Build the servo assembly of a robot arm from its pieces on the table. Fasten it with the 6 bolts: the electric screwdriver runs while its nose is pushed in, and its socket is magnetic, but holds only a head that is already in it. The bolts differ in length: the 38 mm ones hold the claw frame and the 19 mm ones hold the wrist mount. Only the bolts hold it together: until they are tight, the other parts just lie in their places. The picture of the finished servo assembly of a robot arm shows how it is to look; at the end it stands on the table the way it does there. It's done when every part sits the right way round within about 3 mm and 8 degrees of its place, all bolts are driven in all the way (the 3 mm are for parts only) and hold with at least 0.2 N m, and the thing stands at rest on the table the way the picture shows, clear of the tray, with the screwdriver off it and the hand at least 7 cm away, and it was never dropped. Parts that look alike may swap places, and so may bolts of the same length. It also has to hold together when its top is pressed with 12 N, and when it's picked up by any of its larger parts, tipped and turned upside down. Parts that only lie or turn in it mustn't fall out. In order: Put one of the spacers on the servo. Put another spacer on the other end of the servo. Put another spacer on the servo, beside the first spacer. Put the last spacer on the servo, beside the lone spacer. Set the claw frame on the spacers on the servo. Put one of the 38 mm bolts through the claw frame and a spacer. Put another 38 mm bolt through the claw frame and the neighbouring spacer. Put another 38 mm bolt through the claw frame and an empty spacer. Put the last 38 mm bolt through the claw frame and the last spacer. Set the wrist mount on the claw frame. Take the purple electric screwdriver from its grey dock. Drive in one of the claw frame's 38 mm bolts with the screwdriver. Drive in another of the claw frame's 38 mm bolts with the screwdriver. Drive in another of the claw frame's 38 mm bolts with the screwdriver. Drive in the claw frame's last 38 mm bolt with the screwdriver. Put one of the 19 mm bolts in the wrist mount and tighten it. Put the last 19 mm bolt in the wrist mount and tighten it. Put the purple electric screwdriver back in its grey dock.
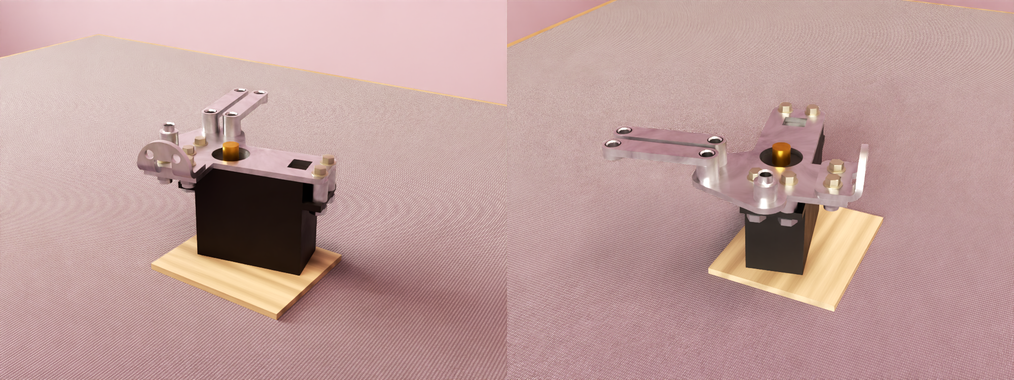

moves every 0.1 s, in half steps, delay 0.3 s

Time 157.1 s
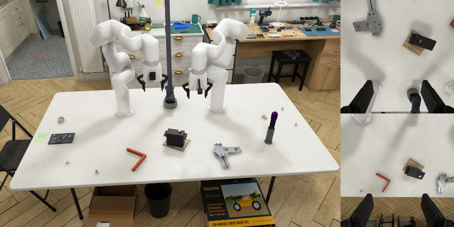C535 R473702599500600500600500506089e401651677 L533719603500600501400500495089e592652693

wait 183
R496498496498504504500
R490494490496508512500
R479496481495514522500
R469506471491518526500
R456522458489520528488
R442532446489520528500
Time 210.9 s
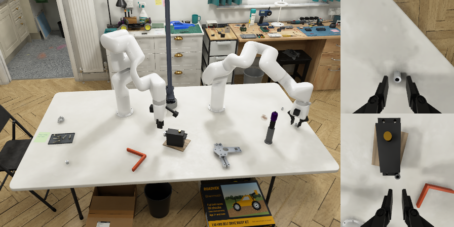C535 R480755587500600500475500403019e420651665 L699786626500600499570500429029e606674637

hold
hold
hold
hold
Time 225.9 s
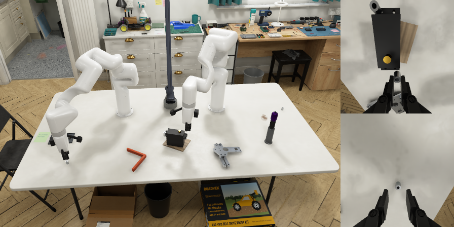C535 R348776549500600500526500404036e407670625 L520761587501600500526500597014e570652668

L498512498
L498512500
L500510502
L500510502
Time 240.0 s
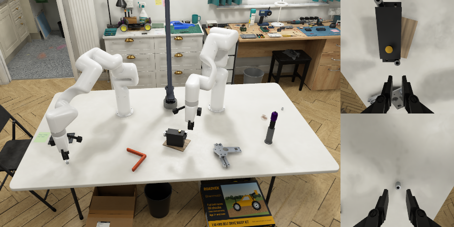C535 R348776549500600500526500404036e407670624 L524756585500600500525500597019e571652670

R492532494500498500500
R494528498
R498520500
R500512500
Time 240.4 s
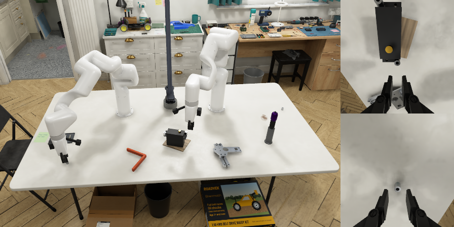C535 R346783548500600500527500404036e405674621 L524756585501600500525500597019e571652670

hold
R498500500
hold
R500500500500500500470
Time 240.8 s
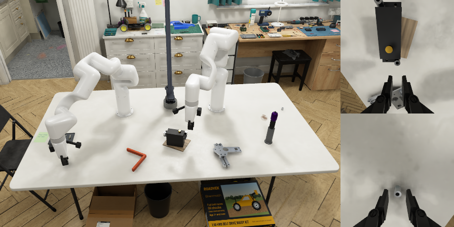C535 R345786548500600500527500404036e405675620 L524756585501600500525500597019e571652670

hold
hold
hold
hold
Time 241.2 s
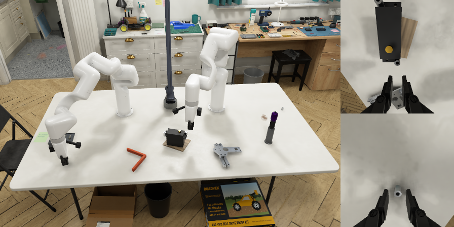C535 R345786548500600500527500404028e405675620 L524756585501600500525500597019e571652670

hold
hold
hold
hold
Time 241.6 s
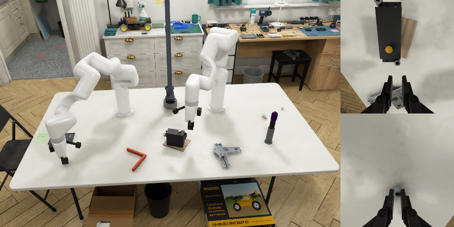C535 R345786548500600500527500404014e405675620 L524756585501600500525500597019e571652670

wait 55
R500490500 L506496502500496500500
R500472502 L514488501500486500500
R514454503500504500500 L526484501500474500500
R542448512500510500500 L538486503500466500500
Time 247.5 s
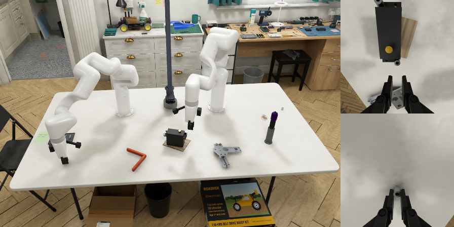C535 R346785548500600500527500404014e405675620 L524756585501600500525500597019e571652671

R573452517500514500500 L550490502500462500500
R585460523500514502500e544456550 L560494504500462500500
R593468527502512500500 L572496505500462500503
R603470530502510500500 L586498507500462500500
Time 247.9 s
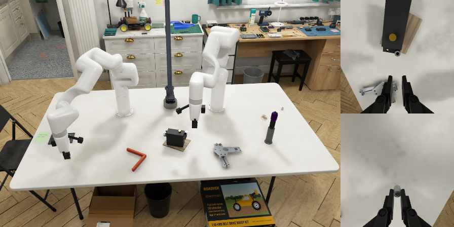C535 R354775550500600499521499402014e409667628 L532753586501600500501500600019e574651675

R597472535502510500500 L588498511500464500505
R601478534500510500500 L597502513502462500500
R601482532502508500500 L599502514500462500507
R603480532502508500500 L601502518500464500500
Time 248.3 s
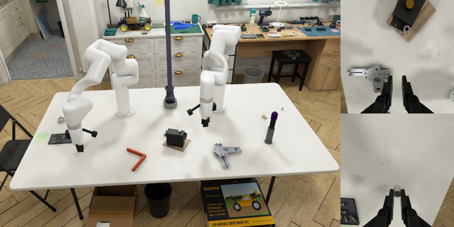C535 R377767558499600500511500401014e416658642 L552753587500600500470500595019e577650682

R603478530500508498500 L601500518500466500508
R603486532500508498500 L605504522502466498500
R603490532502508500500 L607506526500466498500
R601488534502506500500 L601508528500470500500
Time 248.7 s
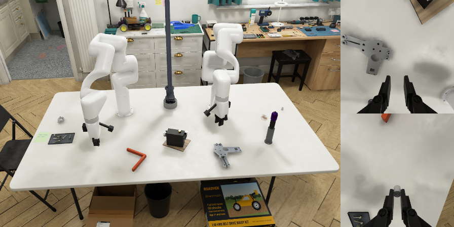C535 R399763565499600499505499400014e414653656 L574753591500600500445500584028e580651689

R599482532500506500500 L599510530500470500504
R599482532500508500500 L597512534500470500500
R603484534500508498500 L598512541500470498500
R601488534500508498500 L596508545500470498500
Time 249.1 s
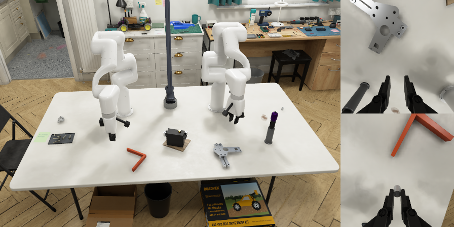C535 R420760572499600500500500400014e411651665 L595755597500600500428500569032e581651694

R601490532502508500500 L592506545500470500503e503502514
R603490532502508500500 L594506545500470500500
R599488530500508500500 L590510547502472498500
R603488534500508498500 L592512555502470498500
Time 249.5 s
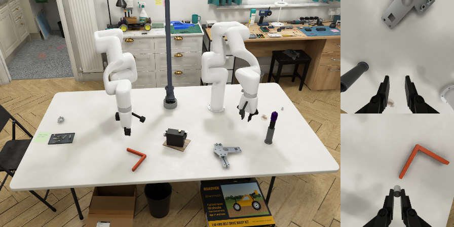C535 R440758578499600500494500400014e410651670 L614757606500600500415500553035e580652697

R601490532500508498500 L586512555500472498500
R603492536500510500500 L588512557500470500500
R601498536500510500500 L582514557500470500500
R591504533500512500500 L578514561500470498500
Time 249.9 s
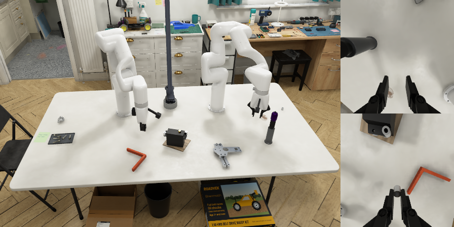C535 R461756585499600500488500401014e412651670 L633759616500600500406500534035e580652697

R579512529502514498500 L576518567500470498500
R567518522500512498500 L579518571500470500500
R538520511500508500500 L575516571500470500500
R518512505500504500500 L571516577502468498500
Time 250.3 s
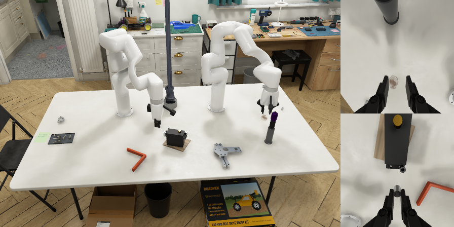C535 R481756592499600500479500402014e419651667 L651762630500600500401500512035e581651693

L565516576502466498500
L565514576500466500500
L567514578500464500500
L569518576500462498500
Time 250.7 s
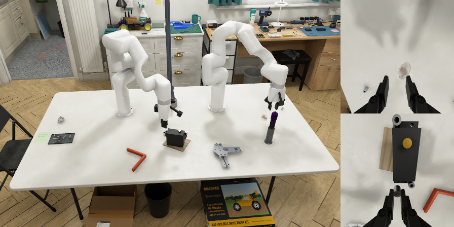C535 R486759594499600500475500403014e422651665 L668766648500600501401500485035e585651688

L565522570500462498500
L556522564500462500500
L550520554500462500500
L540520545500462498500
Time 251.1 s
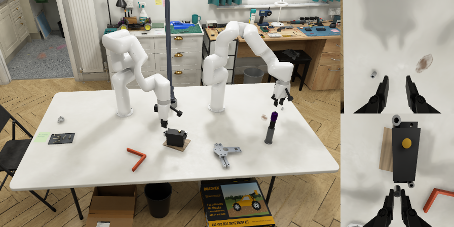C535 R486759594499600500475500403014e422651665 L680770662499600500408500461035e593652678

L531520537502464498500
L525520531502468498500
L515516517500478500500
L506510510
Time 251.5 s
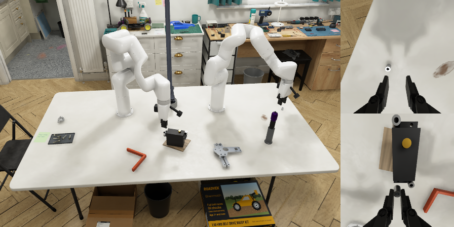C535 R486759594499600500475500403014e422651665 L690775673500600501424500434035e601656669

hold
hold
hold
hold
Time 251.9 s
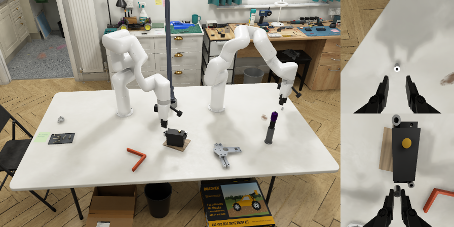C535 R486759594499600500475500403014e422651665 L692776675499600500429500429035e604657667

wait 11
R502502498498500498500
R502506496
R500508498
R498508500
R498508500
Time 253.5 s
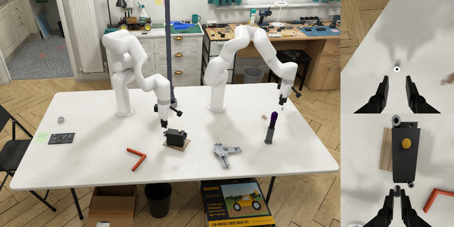C535 R486759593499600499475499403014e422651665 L692776675499600500429500430035e604657667

R498510500
R500510500
R500508500
R500508500
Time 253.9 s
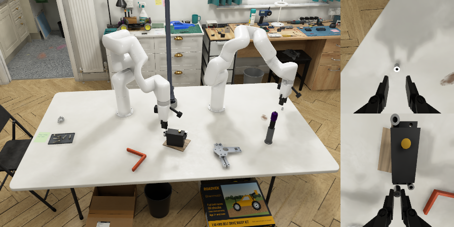C535 R486761593500600499475499403014e422652664 L692776675499600500429500430035e604657667

R500510500
R500512500
R500510502
R500508500
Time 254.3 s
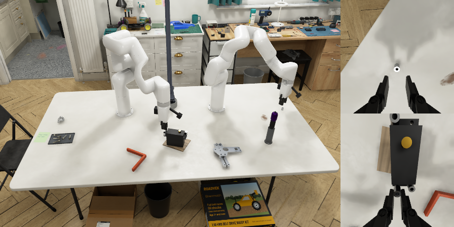C535 R486763593500600499475499403014e423652664 L692776675499600500429500430035e604657667

R502508500
hold
R500504500
hold
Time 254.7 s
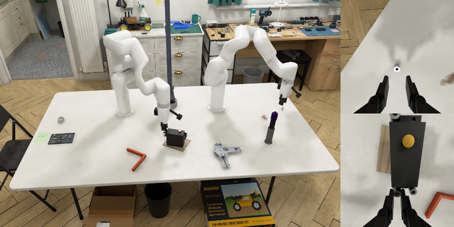C535 R486765593500600499475499403014e424652663 L692776675499600500429500430035e604657667

R498504500
R498504500
R500500500
hold
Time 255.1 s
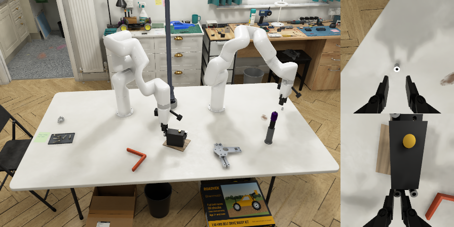C535 R486766593500600499475499403014e424652663 L692776675499600500429500430035e604657667

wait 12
R500500500500500500514
R500500500500500500505
hold
hold
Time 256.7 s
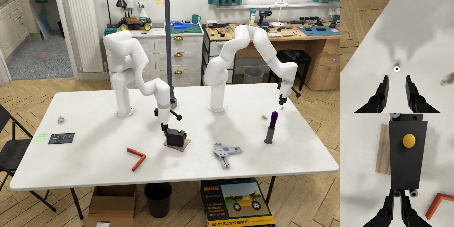C535 R486766593500600499475499403014e424652663 L692776675499600500429500430035e604657667

hold
hold
hold
hold
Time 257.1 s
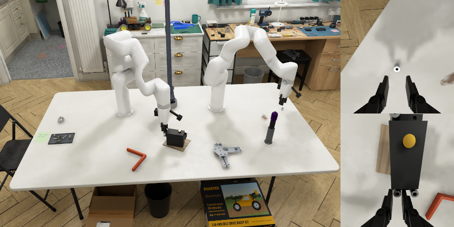C535 R486766593500600499475499403019e424652663 L692776675499600500429500430035e604657667

R498494500500500500506
R494482500
R494474496500500500523
R496476490
R499484486500500500529
R501486484
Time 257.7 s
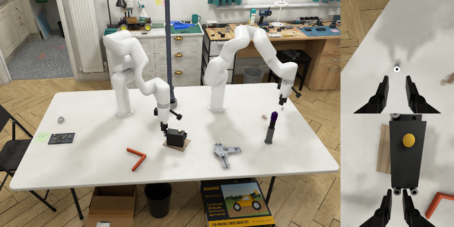C535 R485763593500600499475499403028e422652664 L692776675499600500429500430035e604657667

R502492490
R500496494
hold
R500500500
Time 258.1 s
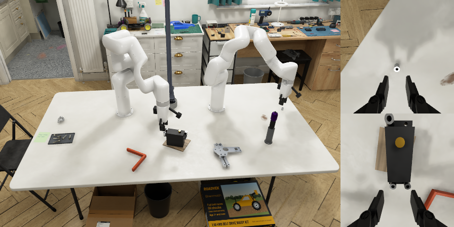C535 R485760590500600499475499403061e422652664 L692776675499600500429500430035e604657667

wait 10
R500504500
R498516500
R498526500
R500526500
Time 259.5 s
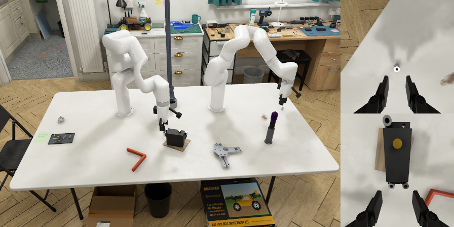C535 R485760590500600499475499403060e423652664 L692776675499600500429500430035e604657667

R502522500
R500524502
R500520502
R500508500
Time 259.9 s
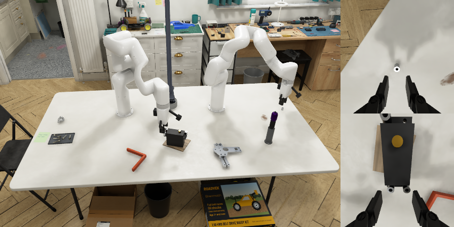C535 R485764590500600499475499403060e425652662 L692776675499600500429500430035e604657667

hold
hold
hold
hold
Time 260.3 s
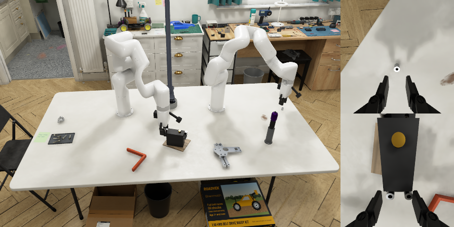C535 R485768590500600499475499403060e426653661 L692776675499600500429500430035e604657667

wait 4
R500500500502500500493
hold
R500500498
hold
hold
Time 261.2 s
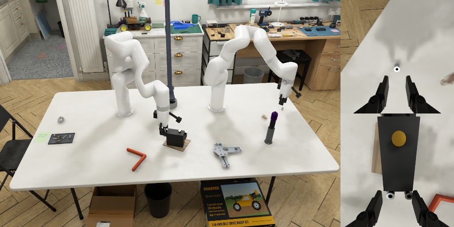C535 R485768590500600500475500403053e426653661 L692776675499600500429500430035e604657667

R500500500500500500493
hold
hold
hold
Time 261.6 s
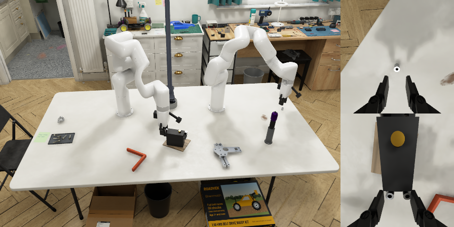C535 R485768590500600500475500403046e426653661 L692776675499600500429500430035e604657667

R500500500500500500494
hold
hold
hold
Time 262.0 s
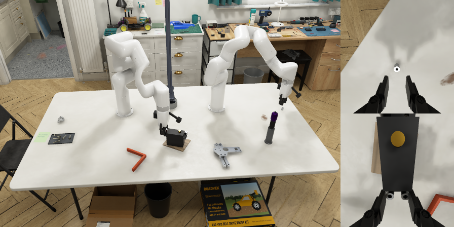C535 R485768590500600500475500403041e426653661 L692776675499600500429500430035e604657667

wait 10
R500500500500500500507
hold
hold
hold
R500494500
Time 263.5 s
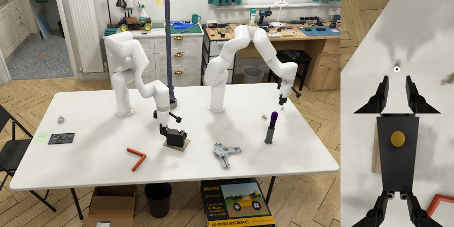C535 R485768590500600500475500403048e426653661 L692776675499600500429500430035e604657667

R496486500
R492474500
R488466504
R488462504
